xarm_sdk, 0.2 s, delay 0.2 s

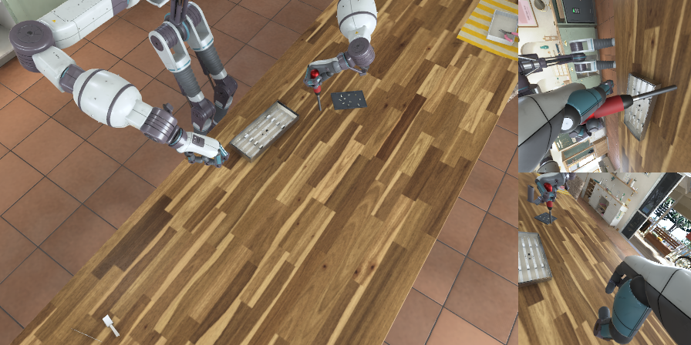R 558 -582 283, 0 0 -100, 86 51 0, 17, tips 25 32 133, 26 85 135, 9 55 93. L 642 -93 234, -7 -86 -50, 96 -20 20, 0, tips 83 -118 98, 32 -40 85, 7 -40 74. Base. Camera 1125 -1093 1469, -30 42 -86, 82 58 0
right.set_servo_cartesian([558.5, -581.5, 282.9, 179.8, 0.1, 120.4])
right.set_gripper_position(123)
right.move_thumb(24.5, 32.0, 133.0)
right.move_index(25.8, 84.7, 134.8)
right.move_middle(8.7, 54.7, 92.6)
left.set_servo_cartesian([641.6, -92.6, 233.9, 158.4, 57.3, 59.9])
left.set_gripper_position(0)
left.move_thumb(83.4, -118.0, 97.8)
left.move_index(31.6, -40.0, 85.4)
left.move_middle(7.3, -39.6, 74.1)
base.move(0.0, 0.0, 0.0)

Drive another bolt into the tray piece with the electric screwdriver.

right.set_servo_cartesian([558.1, -581.2, 283.3, 179.8, 0.1, 120.4])
right.move_thumb(24.5, 31.8, 133.0)
right.move_index(25.8, 84.8, 134.9)
right.move_middle(8.8, 53.9, 92.9)
left.set_servo_cartesian([597.7, -17.7, 199.6, 150.6, 40.5, 28.6])
left.move_thumb(82.9, -117.3, 98.9)
left.move_index(31.7, -42.3, 79.2)
left.move_middle(6.8, -47.0, 69.8)
base.move(-0.1, -0.1, 0.0)
